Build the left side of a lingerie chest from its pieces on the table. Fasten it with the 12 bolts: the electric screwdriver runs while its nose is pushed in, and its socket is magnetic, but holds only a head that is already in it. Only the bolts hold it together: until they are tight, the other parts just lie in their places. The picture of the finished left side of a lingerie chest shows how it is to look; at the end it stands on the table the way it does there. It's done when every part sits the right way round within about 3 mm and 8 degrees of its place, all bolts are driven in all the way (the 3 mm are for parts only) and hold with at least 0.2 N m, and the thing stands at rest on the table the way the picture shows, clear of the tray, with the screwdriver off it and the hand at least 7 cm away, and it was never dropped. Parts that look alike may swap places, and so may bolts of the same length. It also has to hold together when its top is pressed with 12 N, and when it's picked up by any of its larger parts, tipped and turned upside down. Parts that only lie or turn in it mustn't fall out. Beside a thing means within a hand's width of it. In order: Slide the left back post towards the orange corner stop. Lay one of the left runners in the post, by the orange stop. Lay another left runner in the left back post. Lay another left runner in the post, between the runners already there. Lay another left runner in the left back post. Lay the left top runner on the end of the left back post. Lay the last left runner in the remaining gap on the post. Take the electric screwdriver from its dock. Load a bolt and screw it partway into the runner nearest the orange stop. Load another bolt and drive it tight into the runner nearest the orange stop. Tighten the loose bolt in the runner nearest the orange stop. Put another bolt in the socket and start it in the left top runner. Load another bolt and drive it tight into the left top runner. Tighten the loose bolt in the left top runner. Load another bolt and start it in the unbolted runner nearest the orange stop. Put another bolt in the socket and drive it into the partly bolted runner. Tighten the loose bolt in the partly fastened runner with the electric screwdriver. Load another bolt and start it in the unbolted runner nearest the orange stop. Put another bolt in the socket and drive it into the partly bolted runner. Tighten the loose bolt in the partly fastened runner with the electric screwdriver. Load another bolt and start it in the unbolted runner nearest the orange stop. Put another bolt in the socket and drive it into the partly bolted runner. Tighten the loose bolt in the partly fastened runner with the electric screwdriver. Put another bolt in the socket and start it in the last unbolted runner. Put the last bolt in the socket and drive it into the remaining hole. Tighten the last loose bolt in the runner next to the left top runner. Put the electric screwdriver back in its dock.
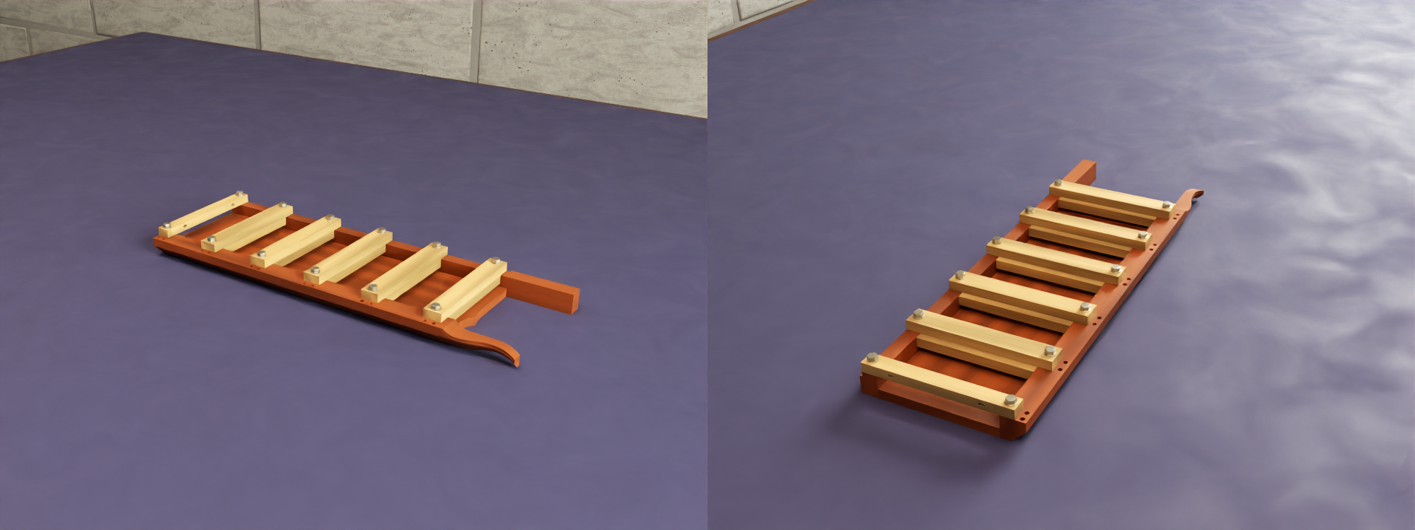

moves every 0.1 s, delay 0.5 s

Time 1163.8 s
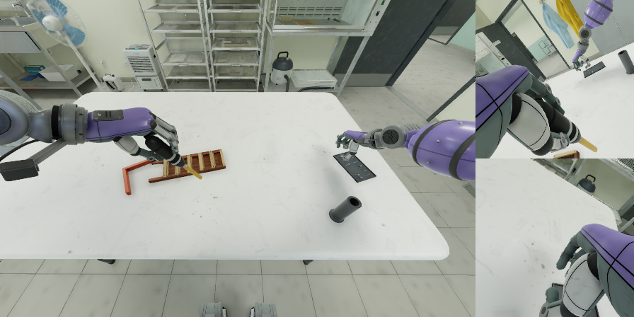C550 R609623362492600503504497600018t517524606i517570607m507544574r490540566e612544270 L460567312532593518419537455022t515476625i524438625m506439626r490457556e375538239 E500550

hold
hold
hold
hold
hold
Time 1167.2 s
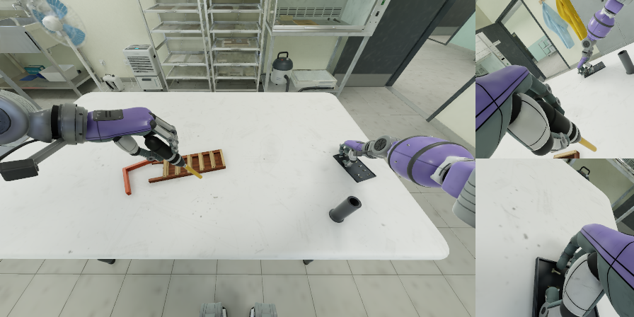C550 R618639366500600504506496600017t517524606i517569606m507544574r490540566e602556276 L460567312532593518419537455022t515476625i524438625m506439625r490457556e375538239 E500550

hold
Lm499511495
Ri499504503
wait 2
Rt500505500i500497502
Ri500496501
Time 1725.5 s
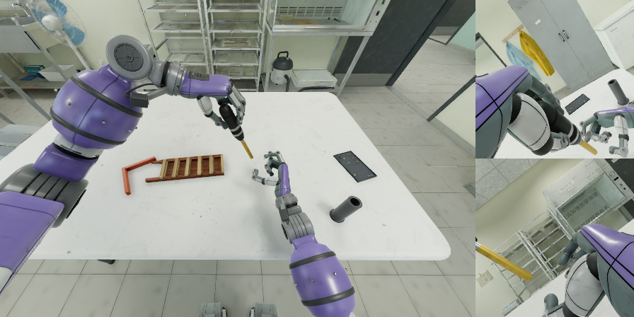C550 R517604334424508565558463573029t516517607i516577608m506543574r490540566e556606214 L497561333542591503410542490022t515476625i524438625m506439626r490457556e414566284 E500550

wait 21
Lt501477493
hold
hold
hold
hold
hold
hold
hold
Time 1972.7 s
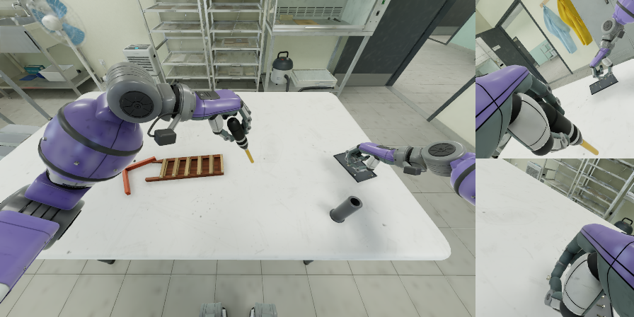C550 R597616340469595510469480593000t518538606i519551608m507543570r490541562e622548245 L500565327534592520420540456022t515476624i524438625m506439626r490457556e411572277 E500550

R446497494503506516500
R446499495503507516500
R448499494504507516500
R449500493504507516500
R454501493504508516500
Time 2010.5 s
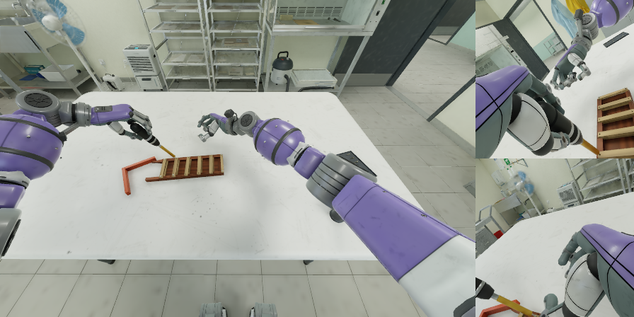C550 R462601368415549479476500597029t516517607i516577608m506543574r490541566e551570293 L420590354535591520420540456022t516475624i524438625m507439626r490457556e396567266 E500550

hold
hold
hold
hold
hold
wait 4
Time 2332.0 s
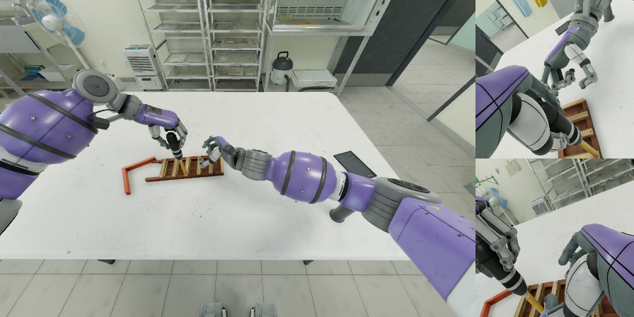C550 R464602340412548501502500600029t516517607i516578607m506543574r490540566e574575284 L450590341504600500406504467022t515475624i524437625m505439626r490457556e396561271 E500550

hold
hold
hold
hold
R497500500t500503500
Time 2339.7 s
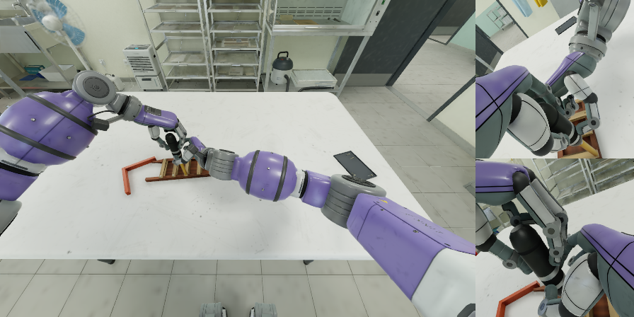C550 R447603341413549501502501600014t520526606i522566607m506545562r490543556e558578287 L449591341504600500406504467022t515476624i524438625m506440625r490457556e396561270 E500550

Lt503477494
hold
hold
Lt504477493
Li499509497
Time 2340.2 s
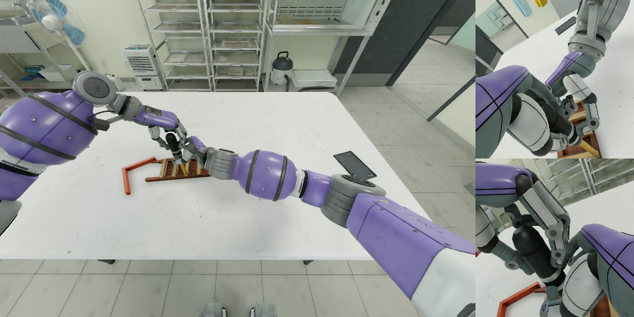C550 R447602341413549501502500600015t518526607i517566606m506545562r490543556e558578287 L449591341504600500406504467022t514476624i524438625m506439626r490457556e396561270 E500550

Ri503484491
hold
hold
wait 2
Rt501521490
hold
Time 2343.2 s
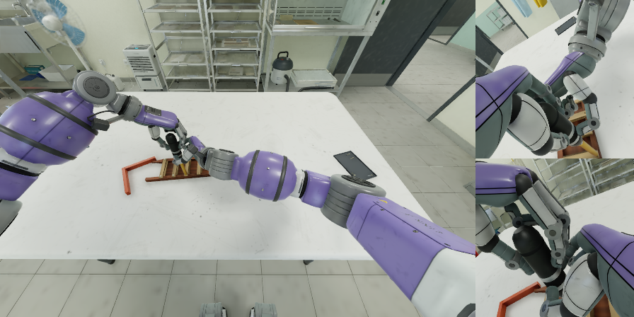C550 R447602341413549501502500600015t518526607i517566606m506545562r490543556e558578287 L449591341504600500406504467022t515476624i524438625m506439626r490457556e396561270 E500550

hold
hold
hold
hold
Rt500521490
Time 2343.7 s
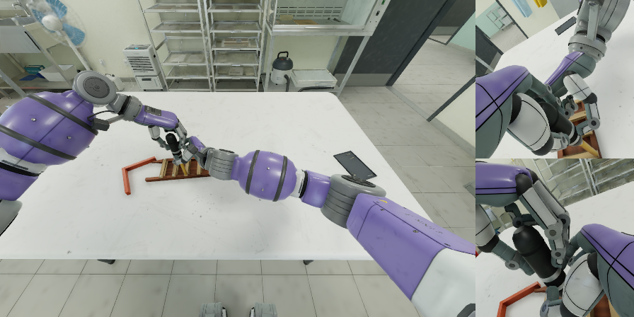C550 R447602341413549501502500600015t517526607i517566606m506545562r490543556e558578287 L449591341504600500406504467022t515476624i524438625m506439626r490457556e396561270 E500550

hold
hold
hold
hold
hold
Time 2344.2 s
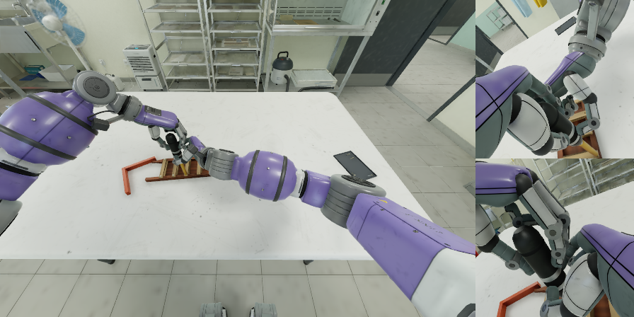C550 R447602341413549501502500600015t517526607i517566606m506545562r490543556e558578287 L449591341504600500406504467022t515476624i524438625m506439626r490457556e396561270 E500550

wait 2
Rt500516493i502487494
Rt500506498i501495498
Rt500499500i500501500
Rt500498500
Rt499498500i499502500 Lt503477494
Rt499497500i499503500 L500499500
Rt499494500i499506500m500499502r500499502
Rt499494500i499505501m500499506r500499505
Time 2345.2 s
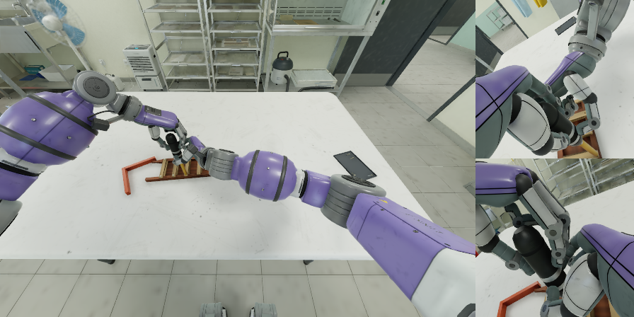C550 R447602341413549501502500600015t517526607i518567606m506545562r490543556e558578287 L449591341504600500406504467022t516475624i524438625m506439626r490457556e396561270 E500550

Rr500499505
Rt500499500i500502501m500500506r500499506 Lt501478493
R501500500t500498500i500504500m500500506r500499505
R504500500r500499505
R509500500m500500504
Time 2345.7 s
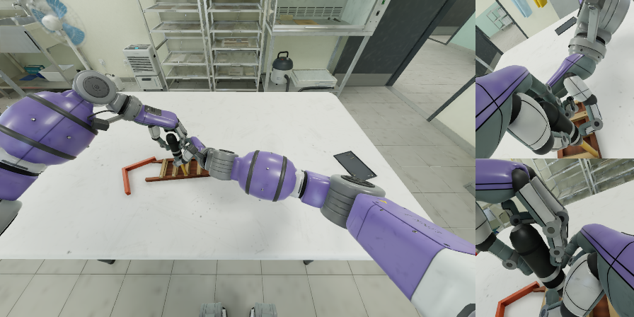C550 R447603341413549502502500600024t516519607i517572606m506544565r490542558e558578287 L449591341504600500406504467022t517475625i524437625m506439626r490457556e396561270 E500550

R516501500
R522502499 L499499500499500499500
R525501499e524496496 L491500502499500494500
R526501499 L482501504498500488500
R517501500 L476502505497499485500t500478494
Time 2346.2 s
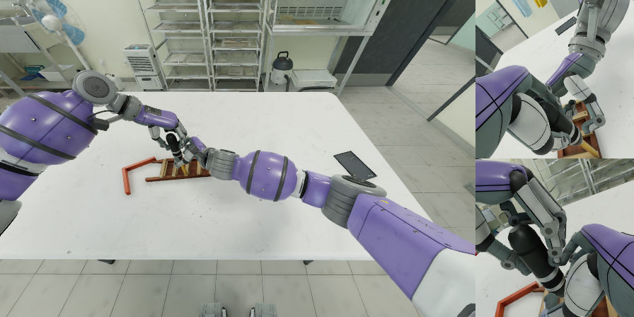C550 R449603341413549502502500600029t516517607i517577607m506544573r490540566e560578287 L449591341505600500406504467022t517475625i524437625m506439626r490457556e396561270 E500550

L476503505497500484500
R500500500 L476505505498500485500
L476507505498500485500
L476508504497500485500
L478509503497500486500
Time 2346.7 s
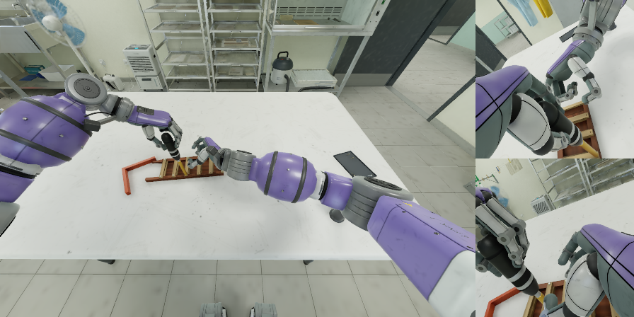C550 R460604341413549502502500600029t516516607i516577607m506544574r490540566e570577285 L444591342519598497407517466022t516475624i524437625m506439626r490457556e395562268 E500550

L486505502498500491500
L496499500
L501495500
L500492500
L500490500
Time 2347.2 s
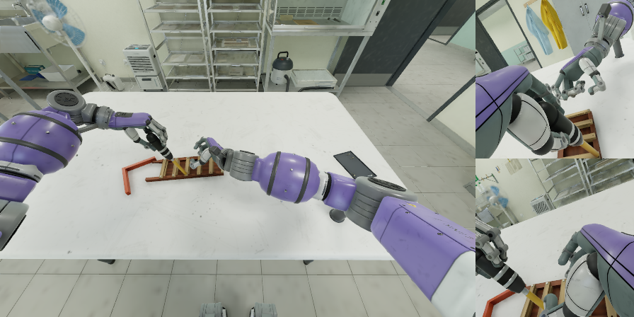C550 R460604341413549502502500600029t516516607i516577607m506544574r490540566e570577285 L432594344545589493415540465022t516475625i524438625m506439626r490457556e398565270 E500550

L499488499
L500482499
L499477499
L501475500
L502478500
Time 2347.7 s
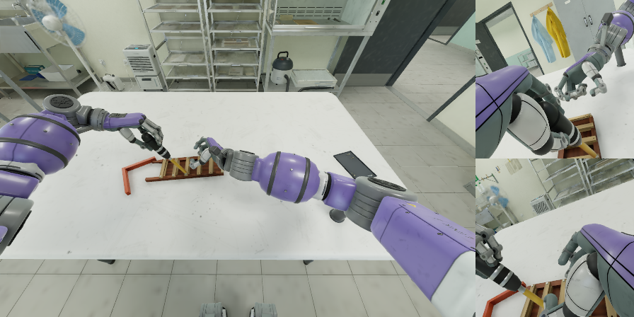C550 R460604341413549502502500600029t516516607i516577607m506544574r490540566e570577285 L431592344547588493416542465022t516475625i524438625m506439626r490457556e398564271 E500550

L502486500
hold
L500499500
hold
hold
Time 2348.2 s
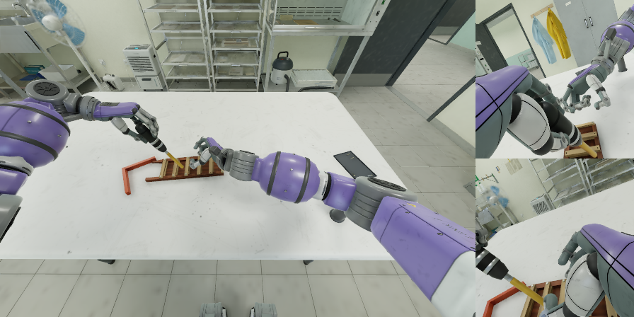C550 R460604341413549502502500600029t516516607i516577607m506544574r490540566e570577285 L432582344547588493416542465022t516475625i524438625m506439626r490457556e396561271 E500550

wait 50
R500489500 L500488500e497493501
R500474501 L501473500
R501464501e506479513 L500462500
R501464500 L499463500
R501474501 L498472500
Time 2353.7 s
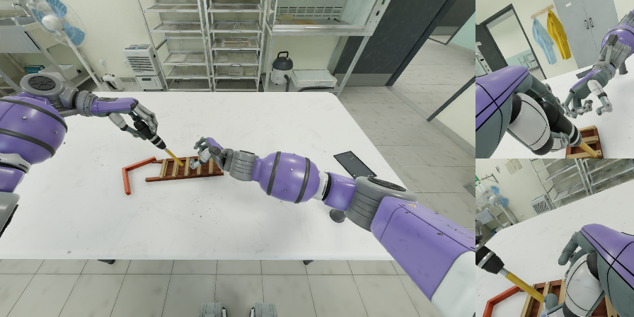C550 R460604341413549502502500600029t516516607i516577607m506544574r490540566e570577285 L432580344547588493416542465022t516475625i524438625m506439626r490457556e396561271 E500550

R500488500
L500498500
hold
hold
hold
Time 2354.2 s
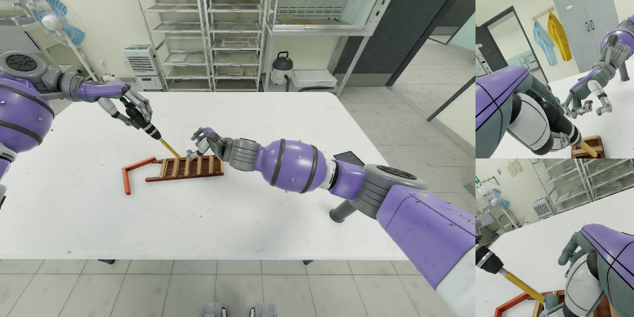C550 R460590341413549502502500600029t516516607i517577607m506544574r490540566e572569289 L432566344547588493416542465022t515475625i524438625m506439626r490457556e394554273 E500550

B500497500
B500491500
B500483500
R502500500 B500477501
B500472501
B500468501
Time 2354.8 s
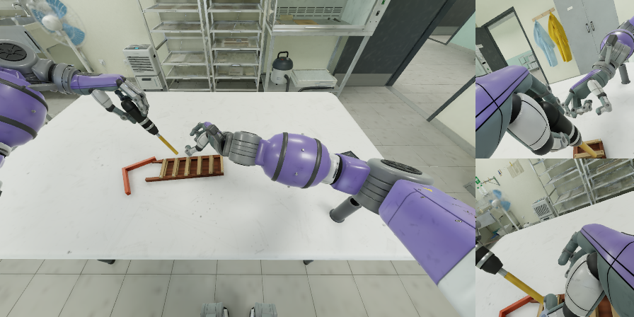C550 R460588341413549502502500600029t516516607i517577607m506544574r490540566e573568290 L432565344547588493416542465022t515475625i524438625m506439626r490457556e395554273 E500550

L500499500 B499465500
B499464501
B500464501
B500466501
B500469500
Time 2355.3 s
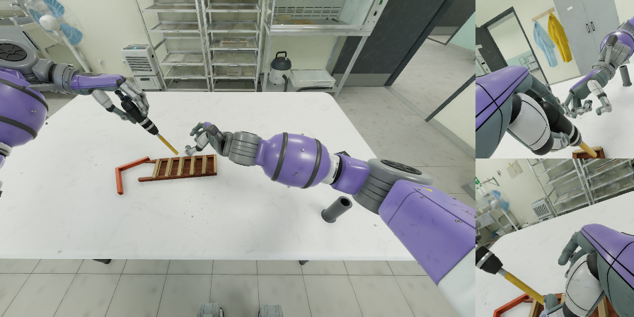C550 R463587341413549501501500600029t516516607i517577607m506544574r490540566e577567290 L434564343547588493417542464022t515475625i524438625m506439626r490457556e400553272 E500550

B500473500
B500478501
B500485501
B500492500
hold
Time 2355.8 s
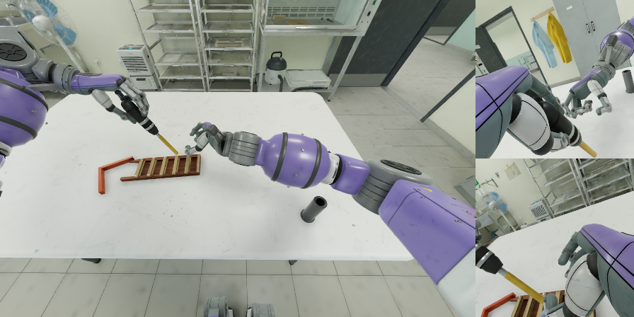C550 R465587339413549502503500600029t516516607i517577607m506544574r490540566e578567287 L437564342547588492416542466022t515475625i524438625m506439626r490457556e400553271 E500550

hold
hold
hold
hold
hold
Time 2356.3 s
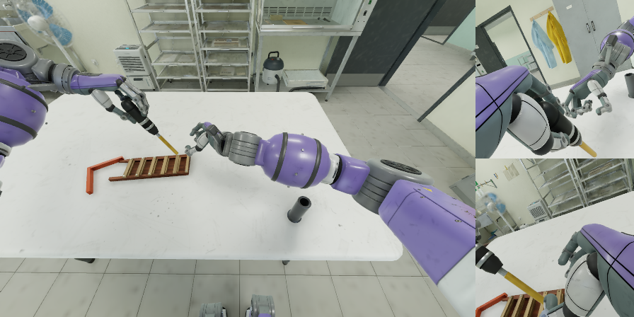C550 R460588341413549502502500600029t516516607i517577607m506544574r490540566e572568289 L432565344547588493416542465022t515475625i524438625m506439626r490457556e394554273 E500550

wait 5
R500504500e497515494 L500503500e503507502
R500512499499500500500e491541484 L500511500499500500500e507521504
R500522499e485562477 L500521500e509534506
R500526500e481568476 L500526500e508540507
R500527500e478565477 L500526500e507541506
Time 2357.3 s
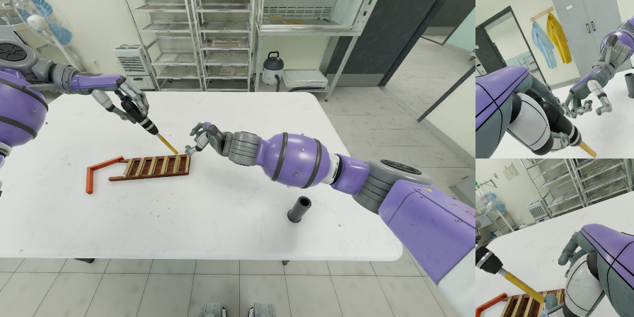C550 R460588341413549502502500600029t516516607i517577607m506544574r490540566e572568289 L432565344547588493416542465022t515475625i524438625m506439626r490457556e394554273 E500550

R500527499e476562477 L500526500e506539506
R500523500e476554479 L500522500e505534506
R500515501e476542482 L500515500e504526505
R500507501501500500500e477530484 L500506500501500500500
L500499500501500500500e503506503
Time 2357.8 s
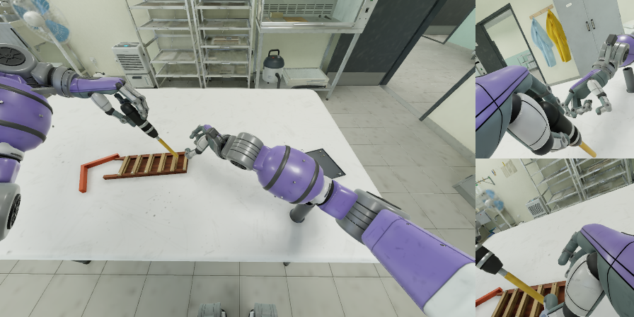C550 R460591340413549501502502600029t516516607i517577607m506544574r490540566e567582281 L431567343547588492416541464022t515475625i524438625m506439626r490457556e397559274 E500550

hold
Re497502496
hold
hold
hold
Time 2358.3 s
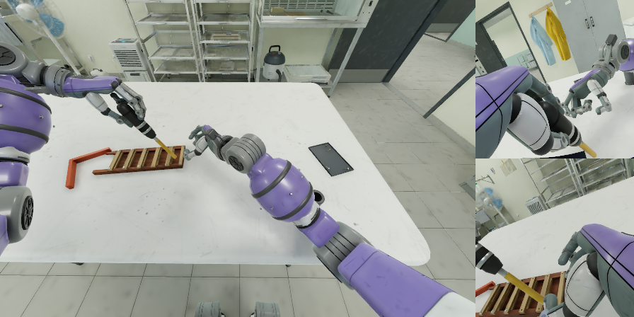C551 R464584335413549502503501600029t516516607i517577607m506544574r490540566e556592263 L435560338547588493416542466022t515475625i524438625m506439626r490457556e403559272 E500550

hold
hold
hold
hold
hold
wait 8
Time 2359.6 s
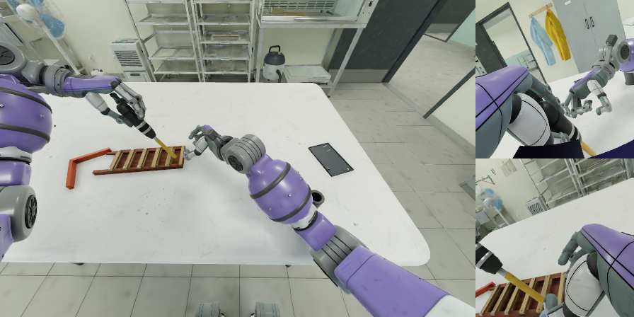C551 R464584335413549502503501600029t516516607i517577607m506544574r490540566e555592262 L435560338547588492416542466022t515475625i524438625m506439626r490457556e403560272 E500550

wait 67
R502500499501501499500t500504500i500496501e503499501
R508501498501502495500t501510500i501490501e510496504
R514503496502504490500t501512500i501488501e517494507 L504498499
R520506492502505486500i500495500e519493506 L513495498501499500500
R522508488502505484500t500501499i500497498m500500499r500500499 L523490497501498500500
R521507484502505482500t501506496i502492495m500500497r500500497 L531485495502496501500
R519508482502504481500t501514493i503484491 L537483494502495501500
R517510481501503480500t502518492i503482491m500500497r500500497e504498503 L542482492503494501500
R516511480500502480500t502514495i502488496m500500497r500500497 L545483491503494501500
R516511478498501480500t500490506i498511508m500500502r500500503 L546483491504494501500
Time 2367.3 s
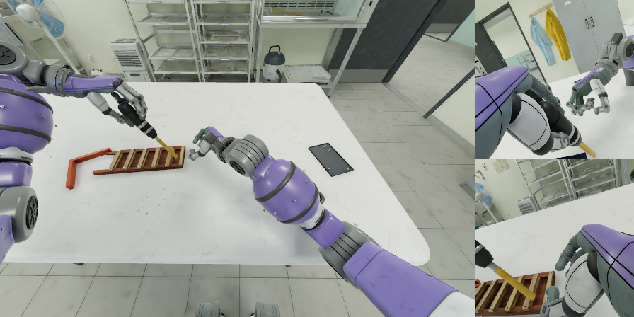C551 R470586333422562509509497600013t517528607i517567608m506544574r490540566e563590264 L438559338547588493416542465022t515475625i524438625m506439626r490457556e404561272 E500550

R517510478497500480500i498511506m500499504 L546483491504493501500
R519510478496498480500i498511505m500499504e505492509 L547483491504493501500
R521510479495495481500m500500502e512488513 L546482491504493501500
R525511482494493482500 L546481491504493501500
R527511485493491483500 L544482491503493501500
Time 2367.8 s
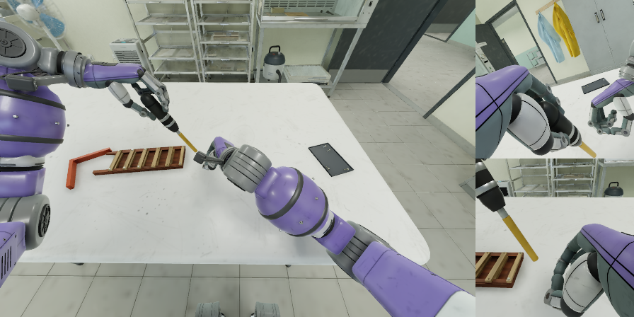C551 R481592324447584515513491599000t518541602i520553602m506544570r490540562e565590265 L459551335544590502418541459022t515475625i524438625m506439626r490457556e407566272 E500550

R530508489492489485500 L541483491503494501500
R534507492492487487500 L538484492503495501500
R538506496492485490500e536484499 L533487493503496501500
R539506499492484493500 L527489494
R539504503492483495500 L521491496501498500500
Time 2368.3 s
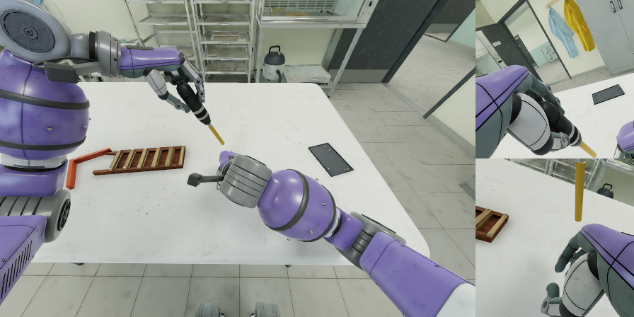C551 R491604314476597505503496600009t518530607i518564608m506543574r490540566e568591270 L480548331540590514423542451022t515475625i524438625m506439626r490457556e412570278 E500550

R539504505493481496500 L515493497
R538503507494481497500 L507496499
R538503509495481498500
R538502510496481500500
R537501510496482501500
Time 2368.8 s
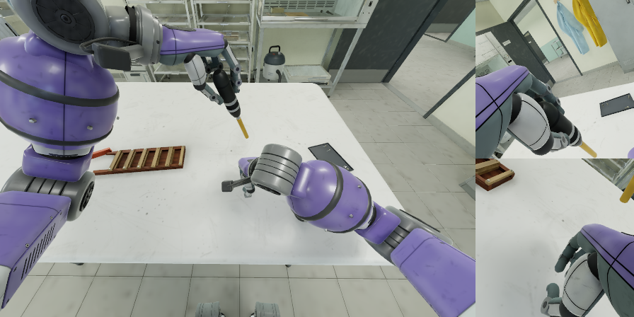C551 R512602309496599488480511597009t518529607i518564608m506543574r490540566e588578267 L500536327538590520426542448022t515475625i524438625m506439626r490457556e423560286 E500550

R536499510497481501500
R535499511498480502500
R533500513498481502500
R533502514498481502500
R533502514499481503500
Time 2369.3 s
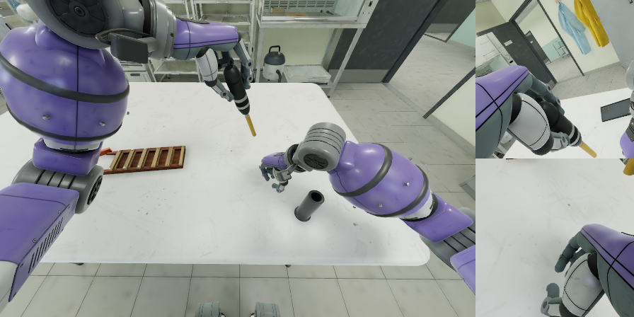C551 R532603313505598480449520584009t518529607i518564608m506543574r490540566e604567261 L503535326538590521426543447022t515475625i524438625m506439626r490457556e424560287 E500550

R533502514500480503500
R531501514501480503500
R528501515501480503500
R527501514501481504500
R527501514501481504500
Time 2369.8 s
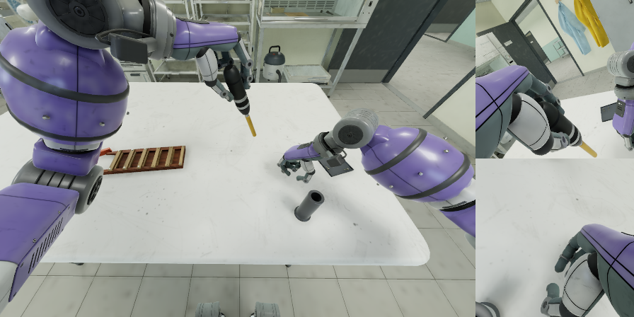C551 R547609320510597478422521559009t518529607i518564608m506543574r490540566e608566261 L500540328537590521427543447022t515475625i524438625m506439626r490457556e422566287 E500550

R527501513502480504500
R526502512502480504500
R525502512503481504500
R522503511503482505500
R520503510504481505500
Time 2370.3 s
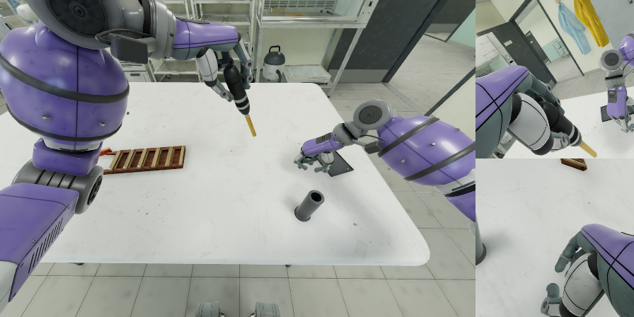C551 R563610328510598483406515530009t518529607i518564608m506543574r490540566e607564264 L500540328537590521427543447022t515475625i524438625m506439626r490457556e422565287 E500550

R517504509504482505500
R514505509504482505500
R511505507504484504500 Lt502478494
R507506504504485504500
R504507502503488503500
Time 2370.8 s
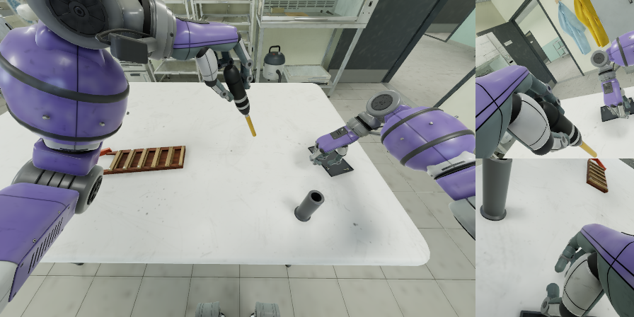C551 R578605332505599490400505498009t518529607i518564608m506543574r490540566e603557270 L502535326537590521426543447022t515475625i524438625m506439626r490457556e424560287 E500550

R502509502502492502500
R502508501501496501500
R500505500
hold
R500500500
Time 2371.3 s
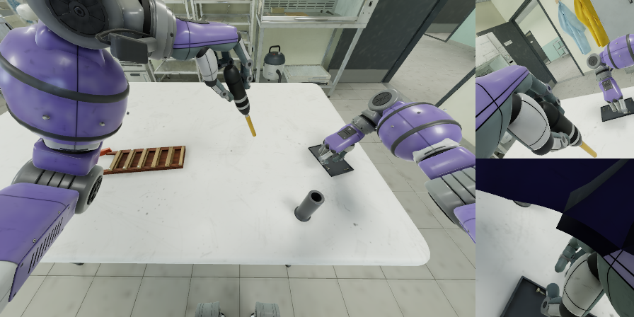C551 R583608336498600497405497469009t518529607i518564608m506543574r490540566e597555278 L502535326537590521426543447022t516475625i524438625m506439626r490457556e424560287 E500550

hold
hold
hold
R500500500
hold
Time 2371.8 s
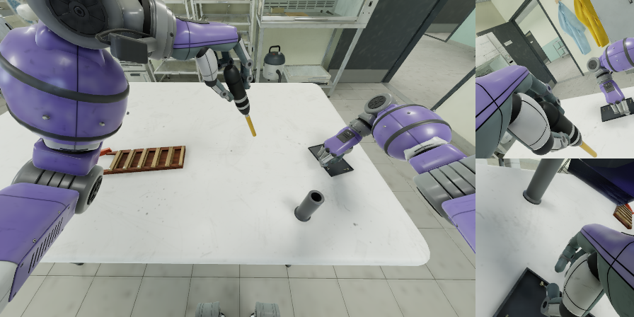C551 R584611336497600499407496464009t518529607i518564608m506543574r490540566e595555279 L502535326538590521426543447022t516475625i524438625m506439626r490457556e424560287 E500550

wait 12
R500501500 L501499498t501478494
R499505499500503500500 L502499494
R498508499500506500500 L503498491501500500500
R498509499500507500500 L503498491
R499509499500507500500 L503498493
R499509499
R500508499
R499505500
R499504500
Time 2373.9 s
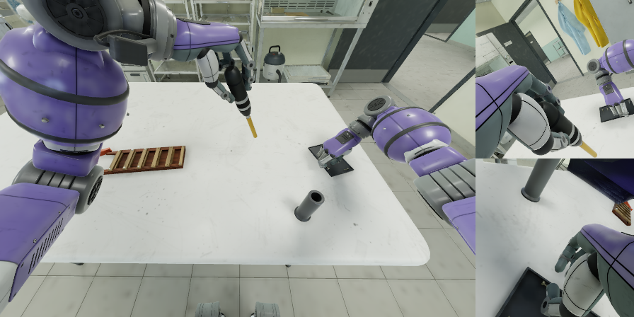C551 R583613336497600499405497469009t518529607i518564608m506543574r490540566e596557277 L503534324537590521426543448022t516475625i524438625m506439626r490457556e424560287 E500550

R500505500
R500506500
L500499500
Rt499499501
hold
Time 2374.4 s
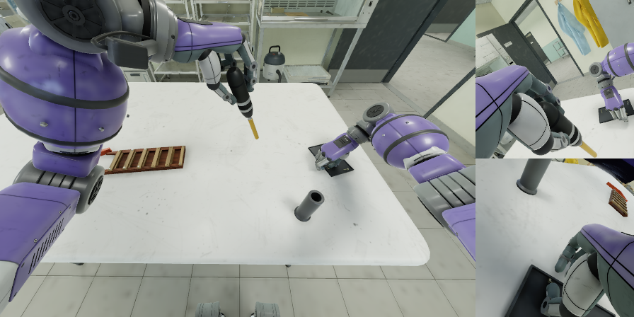C551 R583616336497600499404496474009t518529607i518564608m506543574r490540566e596558277 L504534323537590521426543448022t516475625i524438625m506439626r490457556e424560287 E500550

Rt499499502
hold
Rt499499503
hold
Rt499498503
Rt499501502i500497500
R499503500t499504501i500495500
R499502500
Rt500503501i501495500
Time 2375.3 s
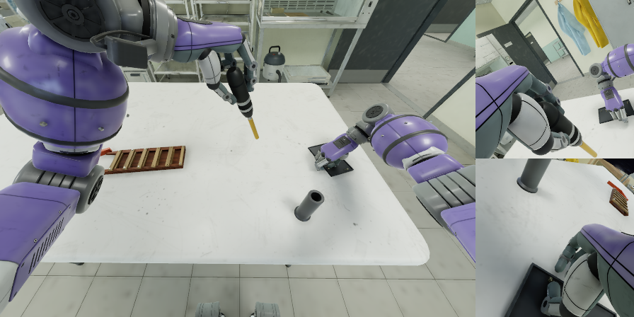C551 R581622338497600499404497473008t518530605i518564608m506543574r490540566e594564279 L501539324537590522427543447022t516475625i524438625m506439626r490457556e422565288 E500550

R499502499t500502501i500495500
Ri500495500
Rt500502501i500495500
Rt501502501i501495500
R500503499t501502501
R500505499t500499500i500499499
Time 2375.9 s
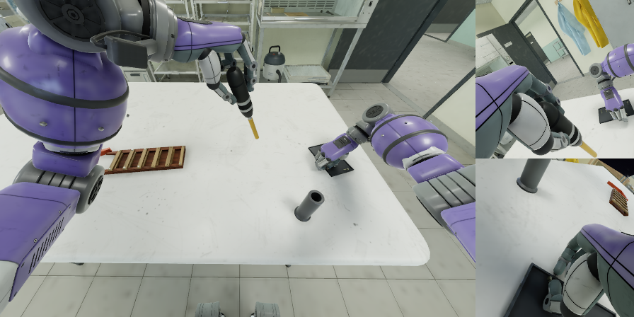C551 R583617336497600499404497474001t517535606i518558608m506543574r490540566e596558277 L504534323537590521426543448022t516475625i524438625m506439626r490457556e424560287 E500550

R501506499t501501499i501497497m500500498r500500499
Rt501503498i501495496m500500497r500500497
Rm500500497
Rt501503500m500500497r500500497
Rm500500497r500500497
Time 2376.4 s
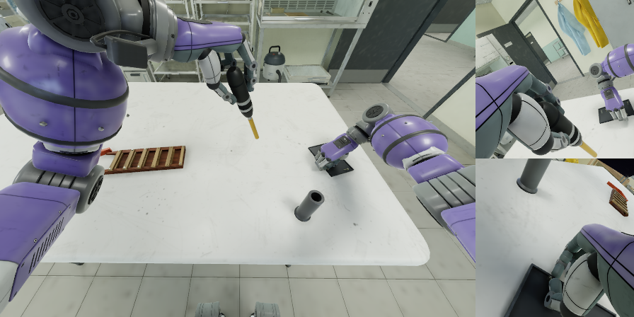C551 R580622338497600499404497473000t517536605i519554609m506543574r490540566e594564279 L501539324537590522427543447022t516475625i524438625m506439626r490457556e422565288 E500550

R501502500m500500497
R501499500m500500497r500500497
R501497500i501494497m500500497r500500497 Lt500478494
R501494499m500500497
R501491499m500500497r500501497
R501489500m500500497
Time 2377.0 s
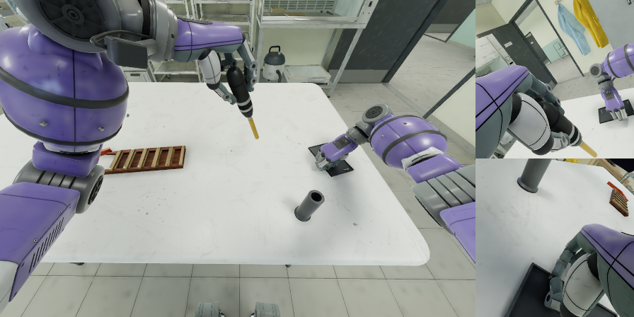C551 R580623338497600499404497473000t517537604i519554608m506544569r490540561e594564279 L501539324537590522427543447022t516475625i524438625m506439626r490457556e422565288 E500550

R499502500t500503499i500496499m500501498
Rt500504499r500501499 Lt502478494
Rm500501499r499502499
Rt501505498i501496498
Ri501495498
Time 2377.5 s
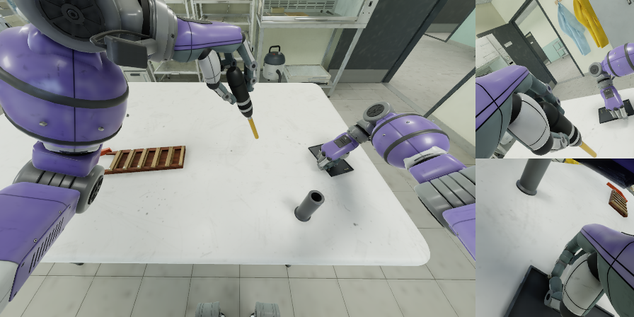C551 R583615336497600499404497474000t518538605i520551606m507544565r490541557e597558276 L504534323537590521426543448022t515475625i524438625m506439626r490457556e424560287 E500550

Ri501496498
Rt500504498i500497498
Rt500503499i500498499m500500501r500499501
Rm500500502r501499502
Rt500502499m500499503r501499503
